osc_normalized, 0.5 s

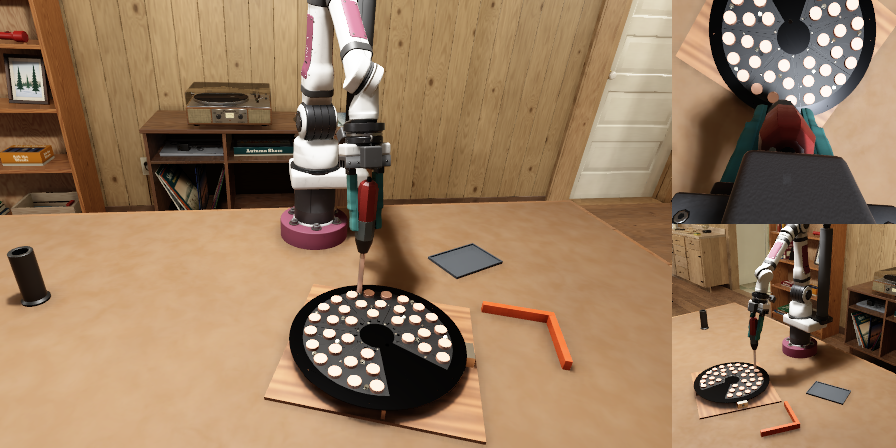R 304 54 184, 26 3 -96, 15 -99 0, 32. Camera 951 -117 520, -88 16 -46, 16 99 4

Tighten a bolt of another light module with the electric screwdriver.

[0.002, 0.000, -0.033, 0.000, 0.000, 0.000, 0.50]
